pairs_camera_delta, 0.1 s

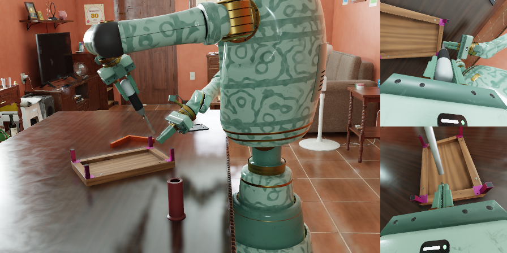R -105 48 1412, -69 68 -27, -52 -20 83, 2. L -201 -112 1318, 41 78 47, 79 -56 24, 32. Base. Camera 483, -3 -97 -26

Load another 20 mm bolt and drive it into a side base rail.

R: position x=+0 y=-2 z=+0 grip=-2 | L: position x=+1 y=+4 z=+2 rotation rx=+0.0 ry=-0.1 rz=-0.5 grip=-10 | base forward=+0 left=+0 turn_left=+0.0
